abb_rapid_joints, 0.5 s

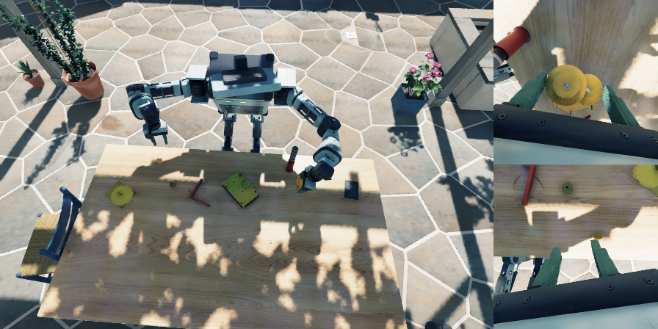R joints 127 76 -71 114 -83 107 -154, 439 -401 1038, 13 0 -99, 24 -97 3, 47. L joints 114 47 -70 67 102 -102 -76, 588 340 947, -13 -35 -93, 98 -17 -7, 87. Torso joints 365. Base. Camera 1211 96 2187, -50 -3 -86, -6 100 0
T_ROB_R: MoveAbsJ [127.5,75.7,-71.2,114.3,-82.5,107.0,-154.2], vmax, fine, tool0;
T_ROB_R: g_MoveTo 46.8;
T_ROB_L: MoveAbsJ [114.1,47.1,-70.1,67.0,102.5,-102.3,-75.6], vmax, fine, tool0;
T_ROB_L: g_MoveTo 86.6;
Set_torso [364.5];
Set_base [0.0,0.0,0.0];

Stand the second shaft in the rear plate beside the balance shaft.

T_ROB_R: MoveAbsJ [127.4,75.8,-71.2,114.3,-82.5,107.0,-154.4], vmax, fine, tool0;
T_ROB_L: MoveAbsJ [114.1,47.1,-70.1,67.0,102.5,-102.3,-75.5], vmax, fine, tool0;
T_ROB_L: g_MoveTo 76.7;
Set_base [0.0,-56.3,-0.2];
